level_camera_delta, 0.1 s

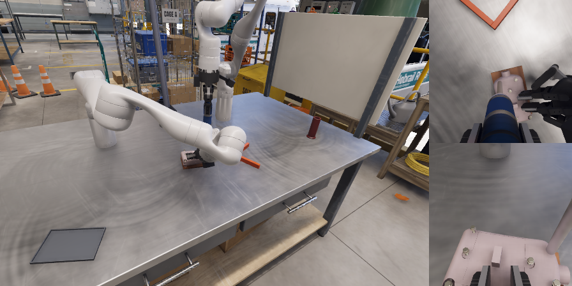R -39 492 721, -33 61 72, 91 0 41, 19. L -9 315 787, 0 100 -1, 4 -1 -100, 33. Camera 554, 3 52 86, 100 -6 0

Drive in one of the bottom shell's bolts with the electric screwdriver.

R499509500499500500500 L501504501500501499487
